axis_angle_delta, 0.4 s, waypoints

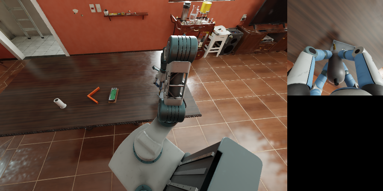R 282 -435 141, 1 -2 -100, -71 -70 1, 28, tips 0 -24 156, 24 0 157, 0 23 157, -23 0 157. Base. Head -48 53. Camera -10 108 796, 40 -45 -80, -74 -67 0

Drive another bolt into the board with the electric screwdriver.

position: 0.2 0.5 -0.1; rotation: -0.16 -0.03 -0.99 0.4; gripper: 1.3; thumb: -0.1 2.2 -1.2; index: -3.9 1.1 -2.7; middle: -0.5 -4.0 -2.8; ring: 4.1 1.0 -2.9
base: 0.0 0.0 0.0
head: 0.1 0.0
